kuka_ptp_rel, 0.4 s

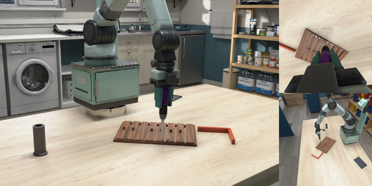R joints -2 40 -5 109 6 32 -3, 461 -47 916, -1 -1 -100, -7 -100 1, 35. Camera 1345 -839 1243, -77 59 -24, 61 79 1

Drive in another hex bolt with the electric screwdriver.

GRIP(0.0)
